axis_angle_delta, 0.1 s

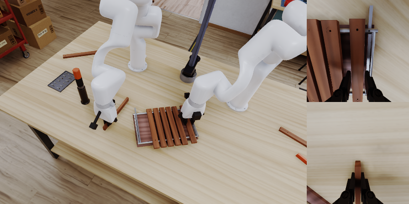R 533 -247 37, 0 0 -100, -3 -100 0, 11. L 352 117 63, 0 0 -100, -58 81 0, 31. Camera 958 134 887, -59 -21 -78, -42 90 8

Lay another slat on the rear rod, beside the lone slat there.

right position: 0.0 0.0 0.0; gripper: 0.0
left position: -0.1 0.1 0.8; rotation: 0.00 0.00 -1.00 3.5; gripper: 3.5
